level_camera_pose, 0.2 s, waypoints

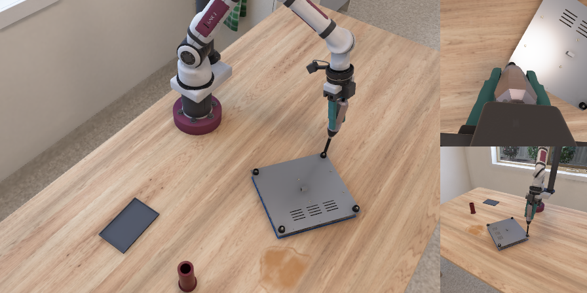R 339 789 741, 16 97 -18, -75 0 -66, 33. Camera 986, 1 77 63, 100 -1 0
R585697435516597482425500434033

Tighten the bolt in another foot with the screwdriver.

R585698435516597482425500434000
